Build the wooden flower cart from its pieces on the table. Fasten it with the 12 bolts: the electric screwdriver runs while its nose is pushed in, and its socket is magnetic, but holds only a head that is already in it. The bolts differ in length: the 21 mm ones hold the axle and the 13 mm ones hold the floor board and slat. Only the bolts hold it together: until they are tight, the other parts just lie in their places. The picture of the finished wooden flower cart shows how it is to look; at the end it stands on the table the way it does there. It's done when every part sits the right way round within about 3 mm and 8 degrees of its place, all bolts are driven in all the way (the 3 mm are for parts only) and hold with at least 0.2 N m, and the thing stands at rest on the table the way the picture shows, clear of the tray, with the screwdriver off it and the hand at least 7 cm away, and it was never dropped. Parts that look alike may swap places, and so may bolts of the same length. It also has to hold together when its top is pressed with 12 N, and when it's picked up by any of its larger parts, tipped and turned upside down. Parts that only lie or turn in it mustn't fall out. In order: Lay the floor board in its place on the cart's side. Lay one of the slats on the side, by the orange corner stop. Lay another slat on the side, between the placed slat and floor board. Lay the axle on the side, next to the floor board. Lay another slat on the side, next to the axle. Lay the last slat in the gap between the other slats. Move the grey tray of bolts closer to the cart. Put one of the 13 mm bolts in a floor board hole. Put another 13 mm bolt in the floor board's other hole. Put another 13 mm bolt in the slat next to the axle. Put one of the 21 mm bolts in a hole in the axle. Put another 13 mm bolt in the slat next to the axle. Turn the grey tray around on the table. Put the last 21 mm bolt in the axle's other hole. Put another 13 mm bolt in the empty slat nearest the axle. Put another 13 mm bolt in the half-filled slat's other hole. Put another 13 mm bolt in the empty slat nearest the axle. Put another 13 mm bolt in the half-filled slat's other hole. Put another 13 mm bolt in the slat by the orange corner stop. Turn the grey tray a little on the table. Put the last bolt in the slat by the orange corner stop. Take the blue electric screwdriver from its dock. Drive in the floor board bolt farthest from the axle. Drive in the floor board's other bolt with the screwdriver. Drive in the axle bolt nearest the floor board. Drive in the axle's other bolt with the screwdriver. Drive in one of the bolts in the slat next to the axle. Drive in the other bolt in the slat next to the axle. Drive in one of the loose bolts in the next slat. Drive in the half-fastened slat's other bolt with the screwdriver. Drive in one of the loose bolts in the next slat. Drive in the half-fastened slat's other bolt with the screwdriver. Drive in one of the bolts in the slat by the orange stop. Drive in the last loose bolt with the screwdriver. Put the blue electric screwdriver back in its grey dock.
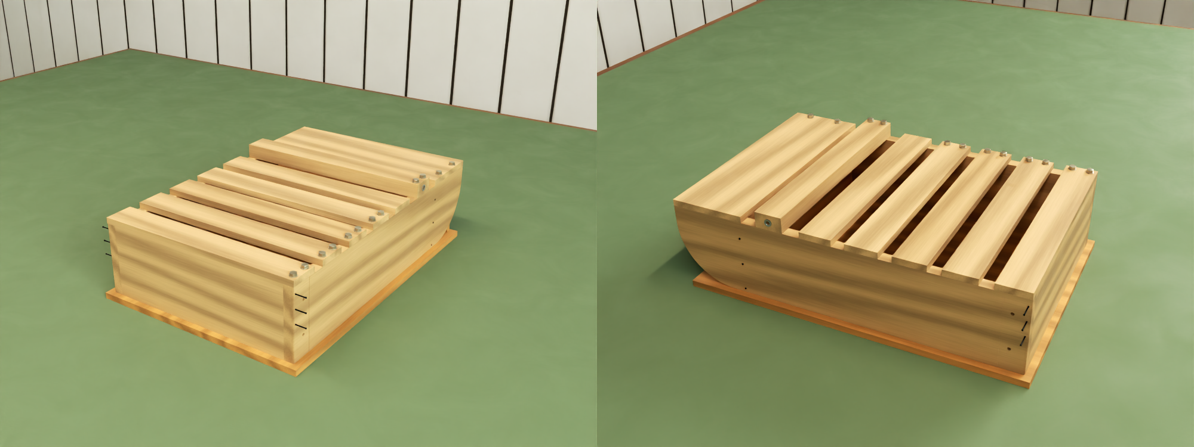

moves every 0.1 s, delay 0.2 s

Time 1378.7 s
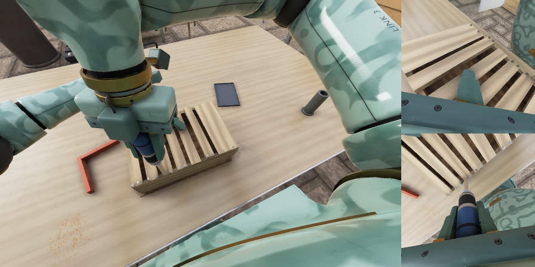C557 R477562279498598480600500491032e540516328 L487592316574557465457500410000e412549272 E476557

hold
hold
hold
hold
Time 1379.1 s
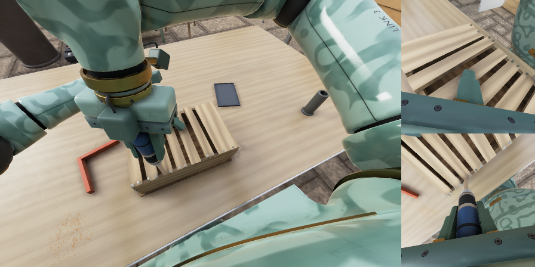C557 R477562279498598480600500491032e540516328 L487592316574557465457500410000e412549272 E476557

hold
hold
hold
hold
hold
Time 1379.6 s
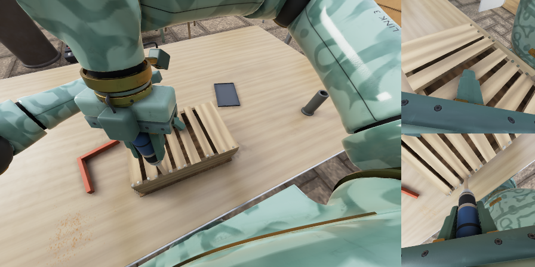C557 R477562279498598480600500491032e540516328 L487592316574557465457500410000e412549272 E476557

hold
hold
hold
hold
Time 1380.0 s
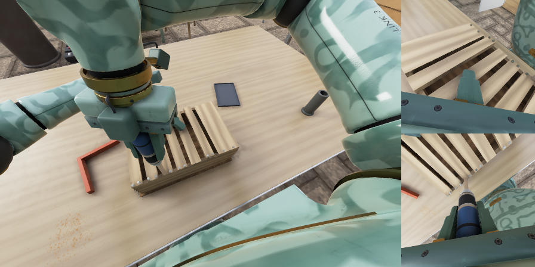C557 R477562279498598480600500491032e540516328 L487592316574557465457500410000e412549272 E476557

hold
hold
hold
hold
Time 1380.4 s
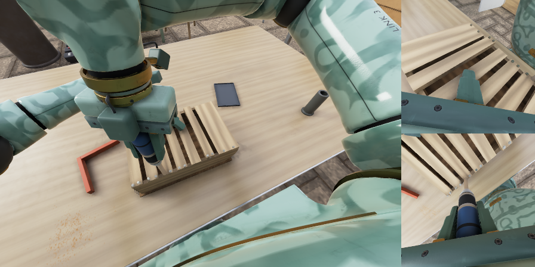C557 R477562279498598480600500491032e540516328 L487592316574557465457500410000e412549272 E476557

hold
hold
hold
hold
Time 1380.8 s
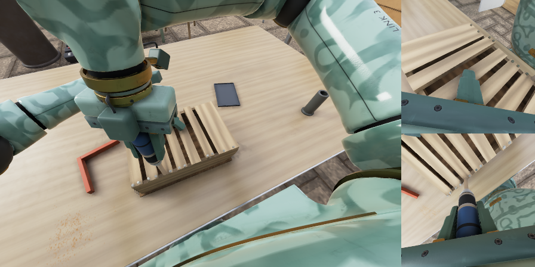C557 R477562279498598480600500491032e540516328 L487592316574557465457500410000e412549272 E476557

hold
hold
hold
hold
